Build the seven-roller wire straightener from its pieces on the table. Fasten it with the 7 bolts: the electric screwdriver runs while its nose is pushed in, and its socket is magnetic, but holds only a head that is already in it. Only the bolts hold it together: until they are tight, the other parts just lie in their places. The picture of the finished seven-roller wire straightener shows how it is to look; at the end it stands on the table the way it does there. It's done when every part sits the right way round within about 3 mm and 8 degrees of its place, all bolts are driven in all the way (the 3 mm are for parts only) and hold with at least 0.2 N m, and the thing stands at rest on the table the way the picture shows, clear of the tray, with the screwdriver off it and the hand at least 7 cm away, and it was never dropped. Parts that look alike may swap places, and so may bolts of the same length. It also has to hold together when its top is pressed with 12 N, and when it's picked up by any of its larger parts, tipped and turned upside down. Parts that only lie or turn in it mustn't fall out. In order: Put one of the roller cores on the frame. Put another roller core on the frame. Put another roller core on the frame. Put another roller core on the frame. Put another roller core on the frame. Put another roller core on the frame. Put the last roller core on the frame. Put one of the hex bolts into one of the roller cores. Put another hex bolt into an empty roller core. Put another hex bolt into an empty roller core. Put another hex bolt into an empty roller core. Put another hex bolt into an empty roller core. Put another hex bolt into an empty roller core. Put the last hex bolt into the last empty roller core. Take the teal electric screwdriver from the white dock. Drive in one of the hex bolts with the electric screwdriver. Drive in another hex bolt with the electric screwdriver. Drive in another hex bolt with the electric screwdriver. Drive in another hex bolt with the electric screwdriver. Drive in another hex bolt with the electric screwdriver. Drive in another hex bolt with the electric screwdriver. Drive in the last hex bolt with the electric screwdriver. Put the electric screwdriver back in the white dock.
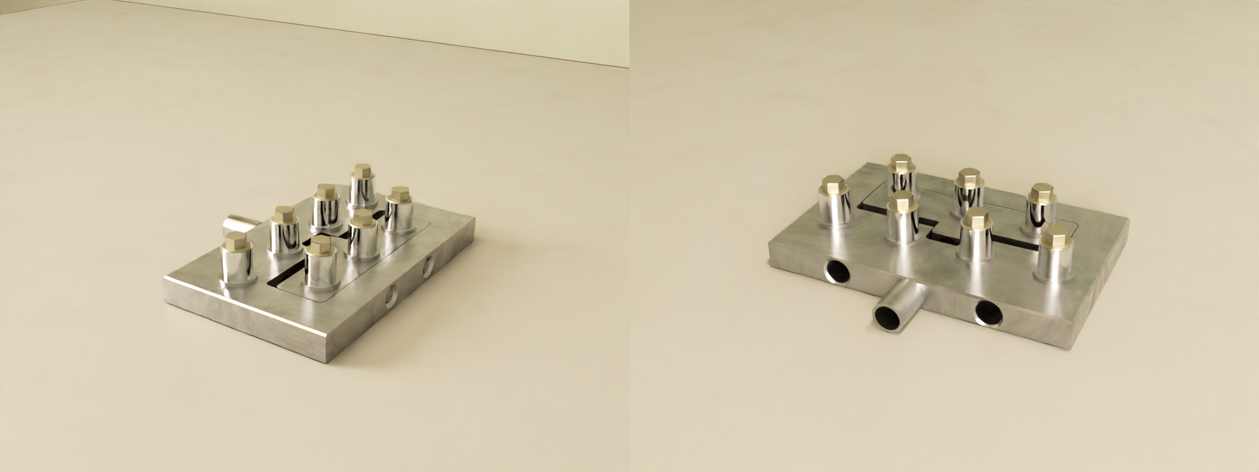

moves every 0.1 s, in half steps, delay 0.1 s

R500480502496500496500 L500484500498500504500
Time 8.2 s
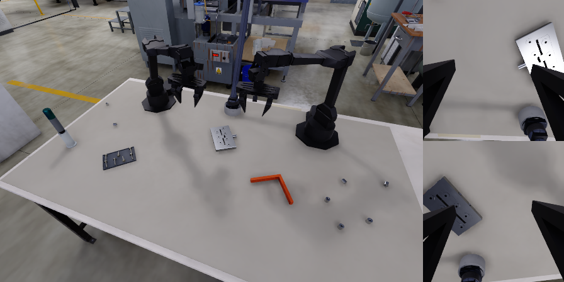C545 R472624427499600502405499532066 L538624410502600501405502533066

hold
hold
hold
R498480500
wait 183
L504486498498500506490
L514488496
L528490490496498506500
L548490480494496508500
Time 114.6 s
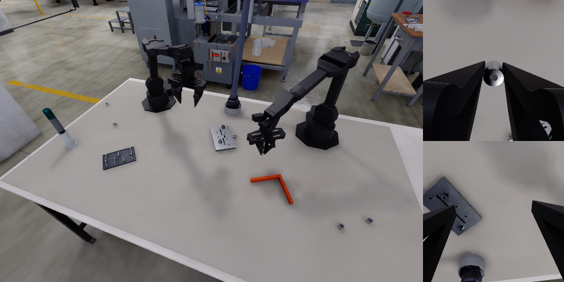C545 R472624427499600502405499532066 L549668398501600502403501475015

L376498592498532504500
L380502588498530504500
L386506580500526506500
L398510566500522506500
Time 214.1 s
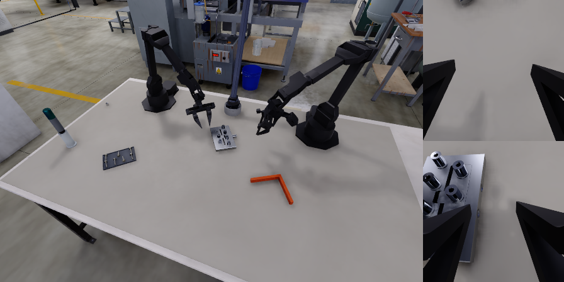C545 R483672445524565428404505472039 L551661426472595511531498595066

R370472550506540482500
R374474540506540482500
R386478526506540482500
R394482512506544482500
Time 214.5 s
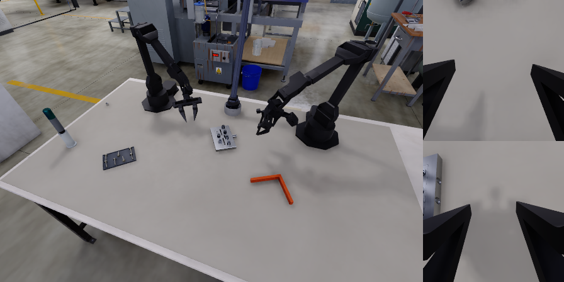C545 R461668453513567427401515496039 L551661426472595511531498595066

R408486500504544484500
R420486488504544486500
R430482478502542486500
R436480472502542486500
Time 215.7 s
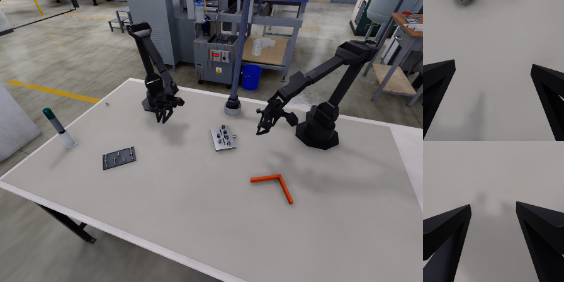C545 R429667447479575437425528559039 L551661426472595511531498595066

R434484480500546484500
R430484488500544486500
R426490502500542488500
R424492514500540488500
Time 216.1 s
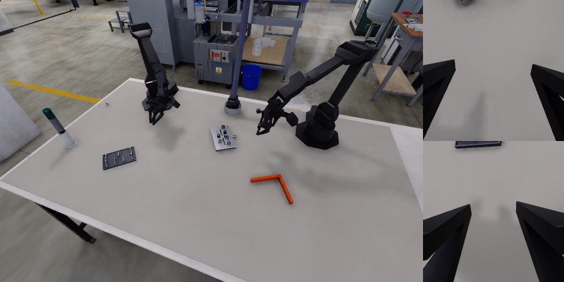C545 R418667446469578446443530577039 L551661426472595511531498595066

R426494522500540490500
R426496532500538490500
R426496534500538490500
R426496534498540490500
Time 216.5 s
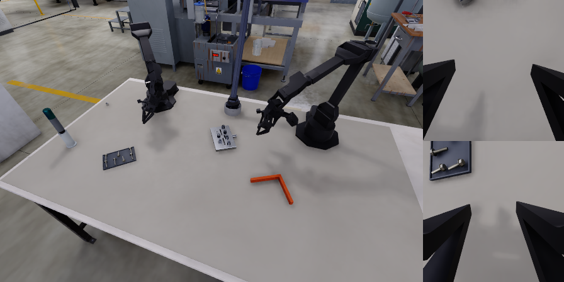C545 R407667450463581454462532587039 L551661426472595511531498595066

R428496532498542490500
R430494530498542492500
R430488526496544490500
R426486522494546490500
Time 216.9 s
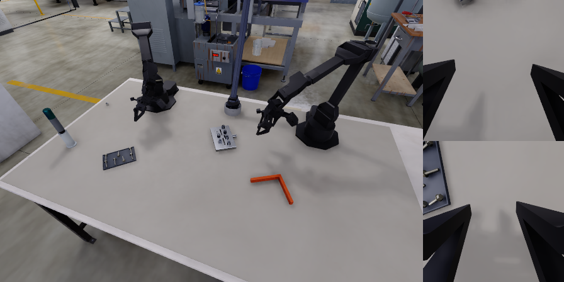C545 R396667455458583463483533593039 L551661426472595511531498595066

R424486522496548490500
R426488522496548490500
R426488520496548492500
R426488520496548492500
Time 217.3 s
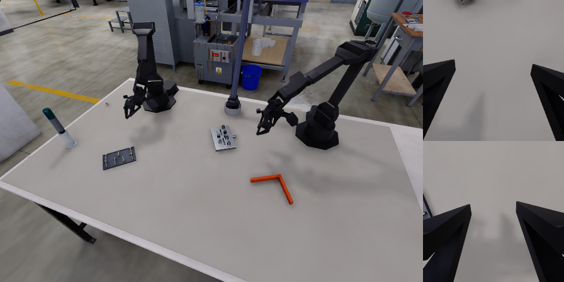C545 R384667460455585474509533594039 L551661426472595511531498595066

R426490522496550492500
R424490524494550492500
R424490524494550492500
R422492524494550490500
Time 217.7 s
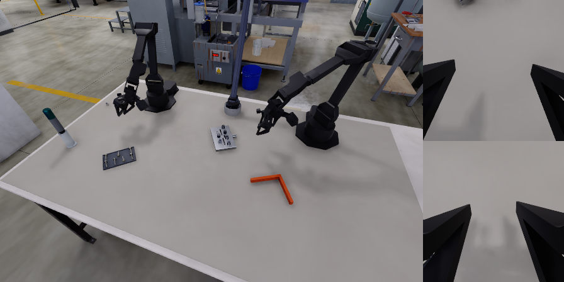C545 R373667465453587486534532588039 L551661426472595511531498595066

R420492524494550490500
R420490524494550492500
R420490524494550492500
R420488522494548492500
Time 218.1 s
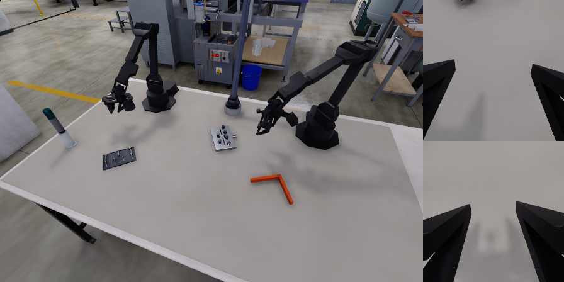C545 R362668470456590497558531576039 L551661426472595511531498595066

R420490522492548492500
R420490524492546494500
R424492528492544494500
R430492534492544492500
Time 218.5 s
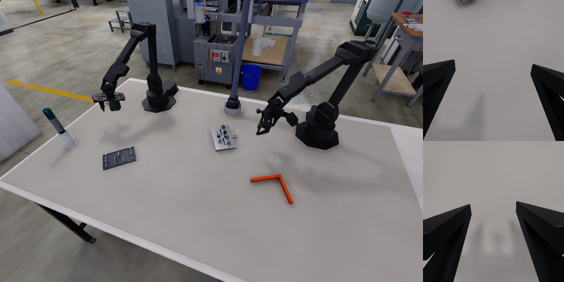C545 R351668474461592506576528558039 L551661426472595511531498595066

R436492540490544492500
R442494544490546490500
R450496548488546490500
R456498552488546490500
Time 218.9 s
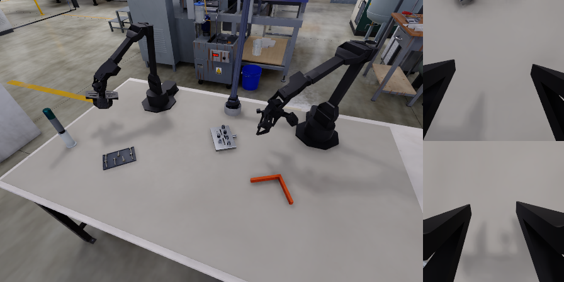C545 R342668481469594511590525537039 L551661426472595511531498595066

R460498554486546490500
R462498556486546490500
R464496554486546490500
R466496554486546490500
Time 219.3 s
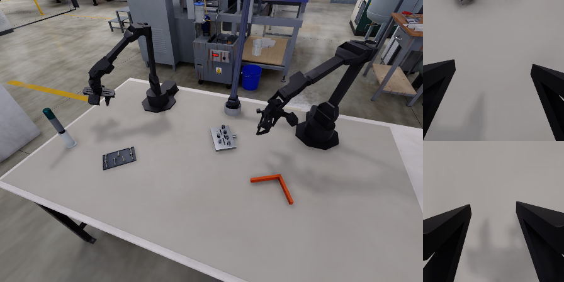C545 R338670490479597512597520512039 L551661426472595511531498595066

R466496554484546490500
R466496554484546490500
R464496556484546490500
R462498554484546492500
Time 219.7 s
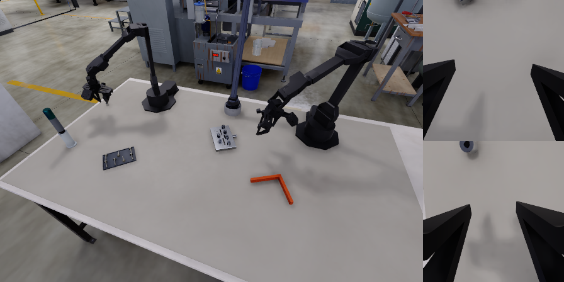C545 R334671500490599509598511483039 L551661426472595511531498595066

R460500556482546492500
R460502556482544494500
R462504554484542496500
R466506548486536498500
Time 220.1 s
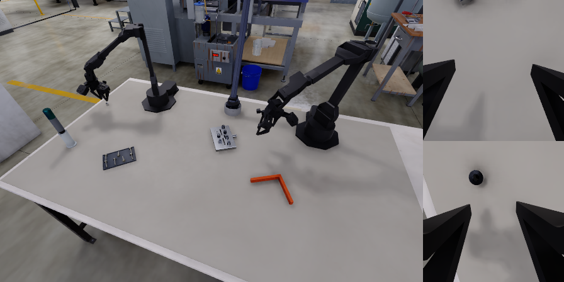C545 R330673508497600503592504462039 L551661426472595511531498595066

R470506538488528500500
R476508528490520500500
R484510518494512500500
R492510510
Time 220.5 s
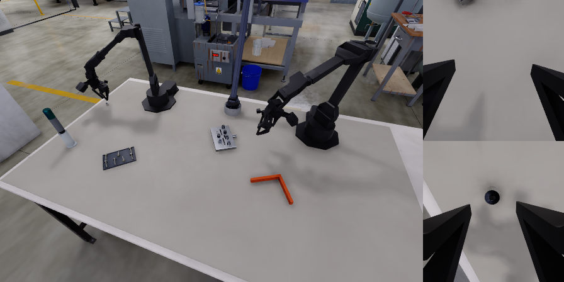C545 R327675514500600497586499449039 L551661426472595511531498595066

R494504506498504502500
hold
hold
hold
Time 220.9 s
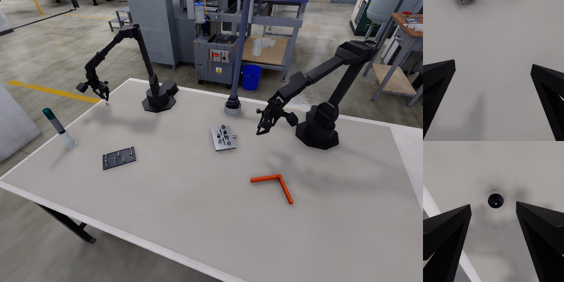C545 R327677515500600496585498447039 L551661426472595511531498595066

hold
hold
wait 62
R496496502500500502491
R498502500
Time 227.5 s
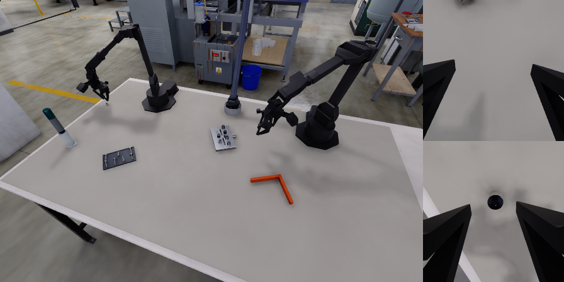C545 R327677515500600496585498447039 L551661425472595511531498595066

R500510498
R502522498502500502500
R504530498
R502532498
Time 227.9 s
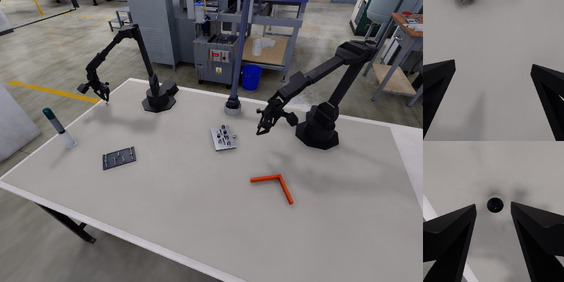C545 R327679515500600497584498447030 L551661425472595511531498595066

R502526496
R500518496
R500510496
hold
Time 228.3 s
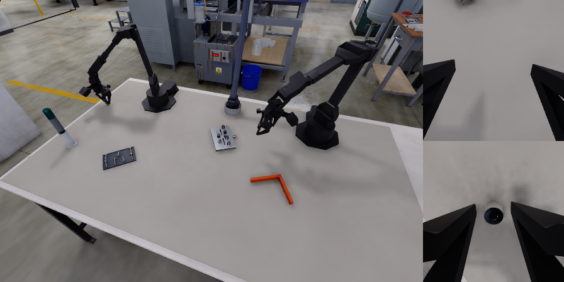C545 R328684515500600497584499446030 L551661425472595511531498595066

hold
hold
R498498496500500502470
hold
hold
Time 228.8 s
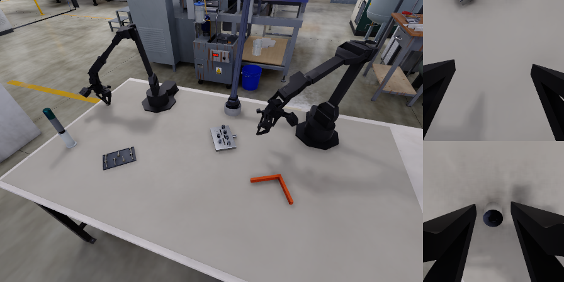C545 R328684515500600497584499446029 L551661425472595511531498595066

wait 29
R496492496
R490482496500500506500
R484470496500500508500
R484462494
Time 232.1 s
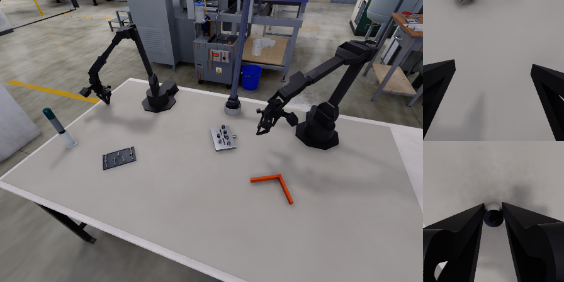C545 R328684515500600497584499446015 L551661425471595511531498595066

R486454490500498508500
R496454480500494508500
R508454466500488506500
R518454444498482508500
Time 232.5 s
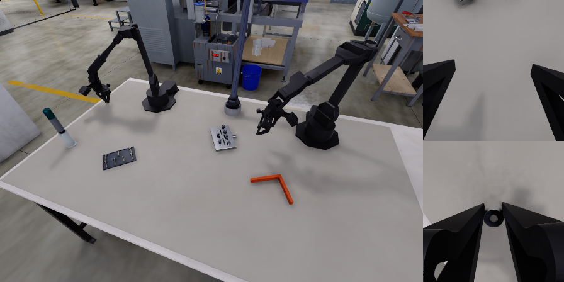C545 R328681514500600497585499447015 L551661425471595511531498595066

R530456420498476508500
R540458398498468508500
R546458380498462510500
R552458374496458510500
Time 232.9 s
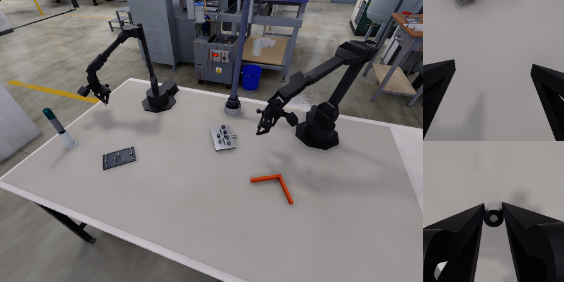C545 R333676502498600496591501459015 L551661425471595511531498595066

R558460376496458510500
R566462386496458508500
R574468398496460506500
R586472414496460506500
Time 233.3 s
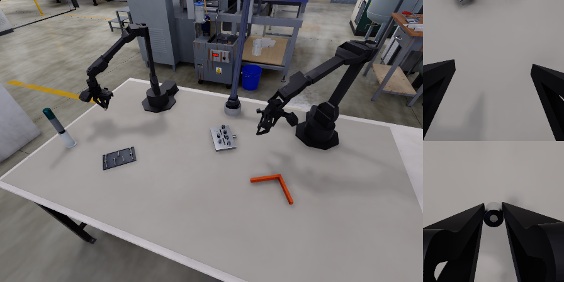C545 R342671484496600494598503480015 L551661425471595511531498595066

R596476428498460504500
R604480440498460502500
R608482446498458500500
R610486450498456500500
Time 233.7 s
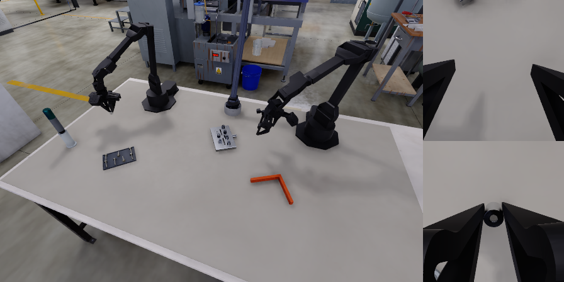C545 R357669472497600493600503502015 L551661425471595511531498595066

R610488450498454500500
R612490452498452500500
R612490450498452500500
R610488448498452500500
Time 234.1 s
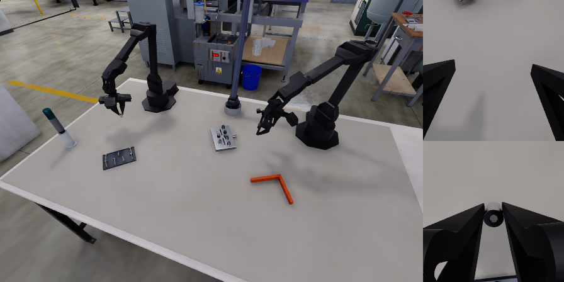C545 R374669465500600493596502527015 L551661425471595511531498595066

R608484444498450502500
R612484444498450500500
R614482444498452500500
R614484444498452500500
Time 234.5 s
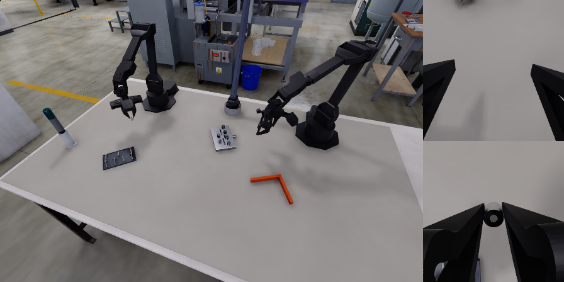C545 R392668458502600494586501552015 L551661425471595511531498595066

R614486446498454500500
R614486448498456500500
R616484452498458500500
R618484466498458500500
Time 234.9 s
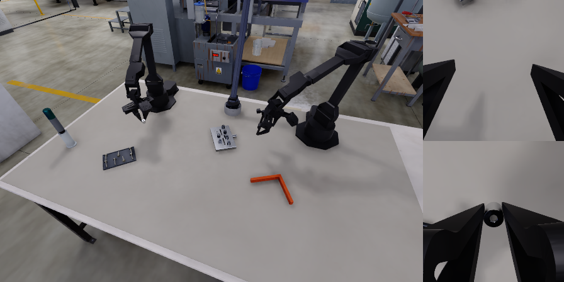C545 R409667451503600496570500571015 L551661425471595511531498595066

R622484482500458500500
R626486502500458500500
R630488518502456500500
R634488534502454500500
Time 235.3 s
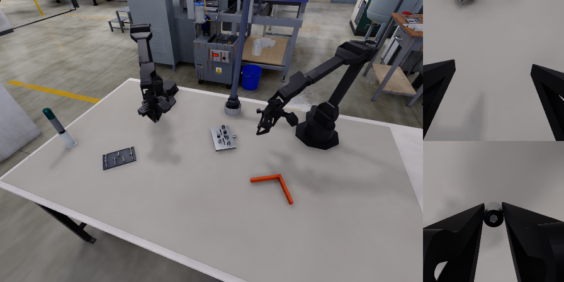C545 R428667450503600499552499585015 L551661425471595511531498595066

R634486544504452502500
R634486546504454502500
R634486542504456502500
R634488526502460502500
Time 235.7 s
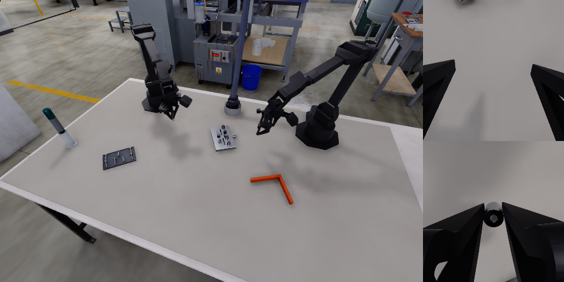C545 R448666458501600504529496596015 L551661425471595511531498595066

R636490510500466500500
R640494488498474498500
R642498470498480498500
R644502454496484496500
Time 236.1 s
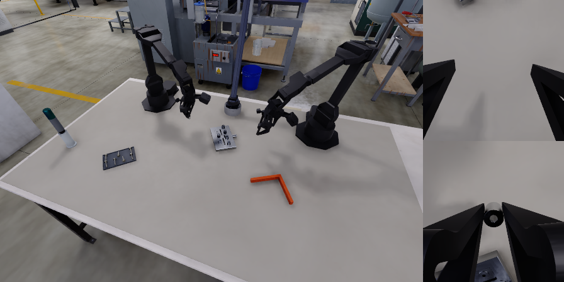C545 R468667460499600506512495599015 L551661425471595511531498595066

R642504448494488494500
R638504448492490492500
R628506452492494492500
R612508458492496490500
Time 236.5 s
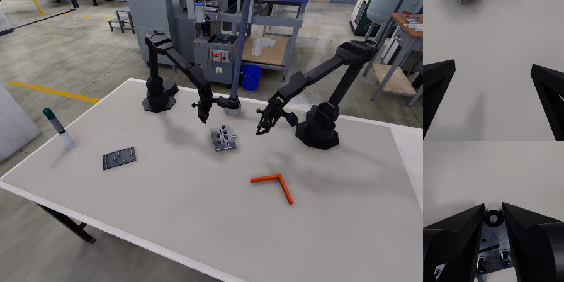C545 R488670452500600504505496600015 L551661425471595511531498595066

R592512464492496490500
R568512474
R546512482
R526512494496500496500
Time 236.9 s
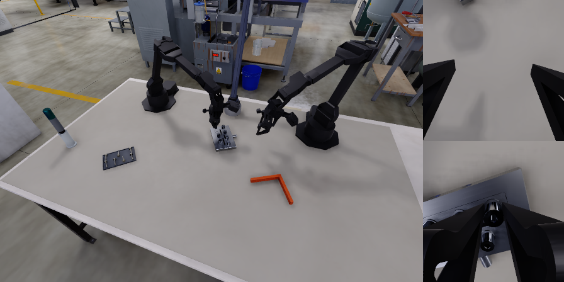C545 R500674448502600502503498600015 L551661425471595511531498595066

R512508500498500498500
R508502502
hold
hold
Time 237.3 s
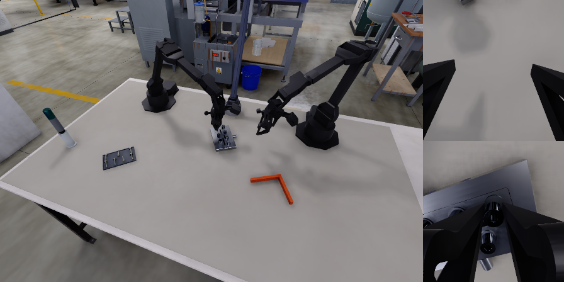C545 R502677447503600502503498600015 L551661425471595511531498595066

hold
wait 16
R506498502
R506504504
R506506504
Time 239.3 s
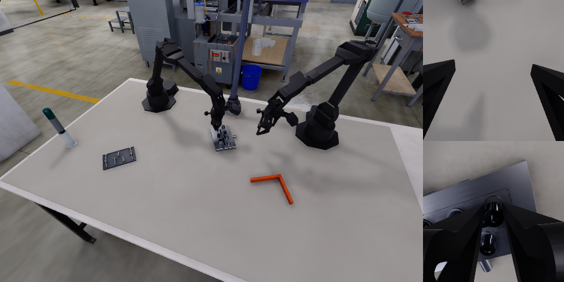C545 R502677447502600502503498600015 L551661425471595511531498595066

R506502504
R506500502
hold
R504496502
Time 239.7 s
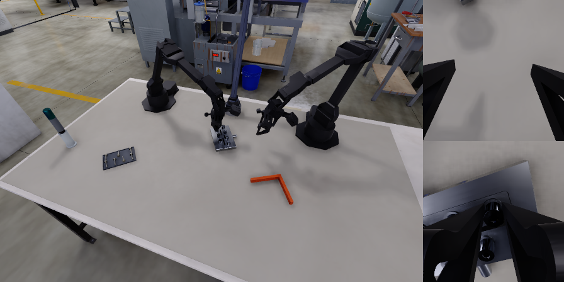C545 R502679448502600502503498600015 L551661425471595511531498595066

R504494502498500498514
R504494502498500498511
hold
hold
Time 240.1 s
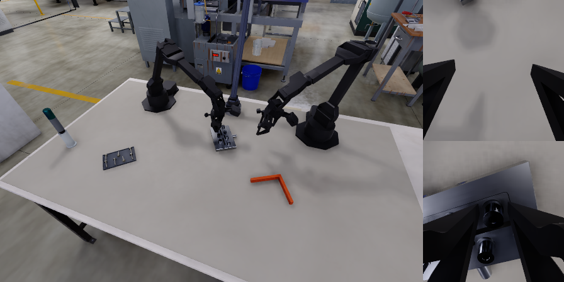C545 R501680448502600502503498600027 L551661425471595511531498595066

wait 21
R508486500
R512468496496500494500
R516452492494500492500
R516442488492500490500
R512436486
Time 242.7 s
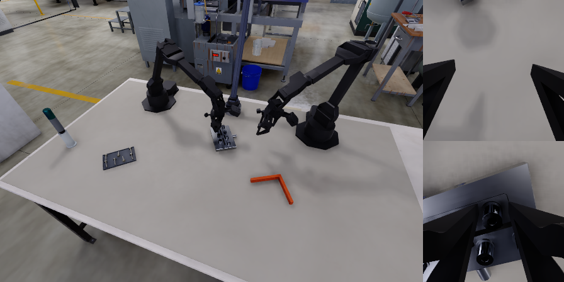C545 R501680448502600502503498600026 L551661425471595511531498595066

R496434488494502490500
R476434488496504490540
R452430480498510488500
R428430472498516486500
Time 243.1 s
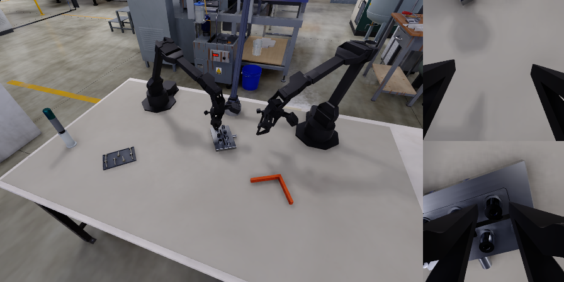C545 R501675448504600502503498600031 L551661425471595511531498595066

R408430464496520482500
R392430458494524480500
R380432458492528478500
R372436460492532476500
